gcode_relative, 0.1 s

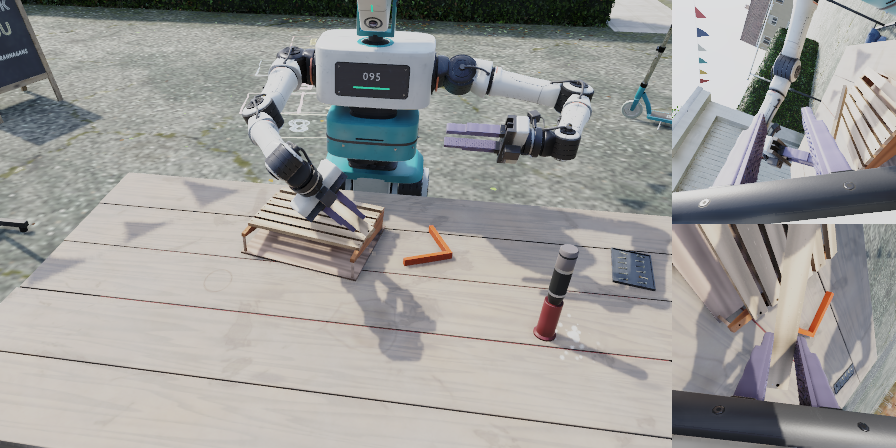R 533 7 163, -39 53 -75, -52 55 65, 25. L 388 213 329, -1 -100 1, -50 0 -87, 43. Base. Camera 1597 128 875, -82 -13 -56, -16 99 0

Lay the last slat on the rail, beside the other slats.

T1 G91 G1 X0.0 Y-6.4 Z-4.2 A-3.2 B-4.0 C4.3 S15.4
